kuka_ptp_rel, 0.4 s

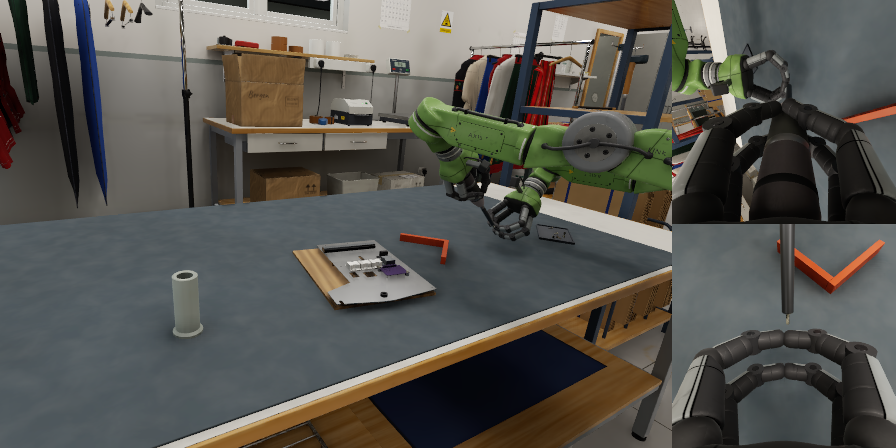R joints -9 2 63 24 75 -100 36, 550 53 48, -1 69 -72, 100 1 0, 0, tips 19 -5 131, 18 6 130, -18 6 131, -18 -6 131. L joints 19 2 85 10 98 -134 -47, 554 172 176, 6 -74 -67, -1 67 -74, 0, tips 22 5 141, 18 -10 144, -18 -9 143, -18 17 145. Torso joints 655. Base. Camera -129 990 404, 81 -50 -31, -51 -86 6

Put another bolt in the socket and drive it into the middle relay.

R: PTP_REL {A1 1.25, A2 -0.66, A3 0.96, A4 0.48, A5 0.48, A6 -2.01, A7 -1.48}
R: GRIP(1.4)
R: SET_thumb({thumb_x 0.0, thumb_y -7.9, thumb_z 2.0})
R: SET_index({index_x 0.0, index_y 7.0, index_z 1.9})
R: SET_middle({middle_x 0.0, middle_y 7.9, middle_z 2.4})
R: SET_ring({ring_x 0.0, ring_y -7.8, ring_z 2.6})
L: PTP_REL {A1 0.12, A2 0.23, A3 -0.09, A4 -0.05, A5 -0.05, A6 -0.13, A7 -0.04}
